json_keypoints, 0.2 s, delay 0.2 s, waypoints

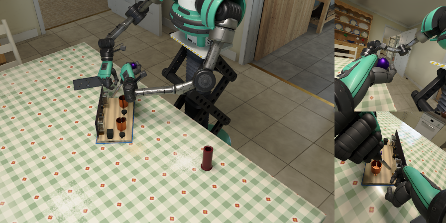R 424 -112 64, -24 21 -95, 82 57 -8, 4, tips 18 33 107, 18 61 108, 6 43 74, -10 41 66, -21 39 60. L 317 -51 174, -81 -46 -37, -23 83 -51, 0, tips 36 -63 103, 20 -37 69, 5 -35 69, -9 -31 65, -22 -29 63. Base. Camera 989 1219 1069, -43 -64 -63, -83 56 -1
{"right": {"points": [452.8, -136.6, 178.2, 414.4, -118.6, 65.3, 433.7, -105.1, 63.4], "thumb": [17.8, 33.4, 106.7], "index": [17.9, 61.0, 108.3], "middle": [6.4, 43.1, 74.0], "ring": [-9.7, 40.6, 65.6], "little": [-20.9, 39.3, 59.7]}, "left": {"points": [413.5, 4.5, 218.4, 314.3, -42.4, 168.8, 318.9, -58.9, 179.1], "thumb": [35.6, -63.3, 102.9], "index": [20.1, -36.6, 69.3], "middle": [5.3, -35.2, 69.2], "ring": [-9.3, -31.0, 65.3], "little": [-21.6, -29.4, 63.5]}, "base": [0.0, 0.0, 0.000]}

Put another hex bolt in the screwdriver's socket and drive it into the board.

{"right": {"points": [418.9, -75.0, 204.3, 404.6, -76.6, 84.5, 428.0, -69.5, 84.2], "thumb": [17.8, 33.5, 106.7], "index": [18.5, 60.4, 108.2], "middle": [6.3, 43.3, 74.2], "little": [-21.5, 39.1, 59.0]}, "left": {"points": [467.0, 62.2, 244.3, 376.7, -16.2, 230.5, 389.7, -29.8, 237.4], "thumb": [34.2, -64.9, 102.0], "index": [21.3, -46.5, 56.5], "middle": [5.5, -43.1, 57.5], "ring": [-10.8, -40.1, 51.5], "little": [-21.4, -39.5, 47.7]}, "base": [0.0, -0.3, 0.000]}
